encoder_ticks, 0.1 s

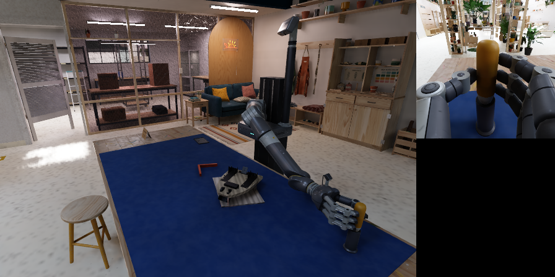R joints -42 81 43 74 131 50 -120, 339 863 144, 12 99 -1, 99 -12 -5, 29, tips 0 -25 174, 30 26 178, 0 27 178, -30 27 177. Torso joints 734. Base. Camera 1134 1188 690, -47 -82 -33, -86 50 -2
1573,2969,2532,2889,3542,2622,680,29,0,-25,174,30,26,178,0,27,178,-30,27,177,734,0,0,2048

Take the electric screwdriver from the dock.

1573,2968,2531,2890,3541,2624,677,14,0,0,163,30,13,174,0,14,174,-30,14,173,734,0,0,2048
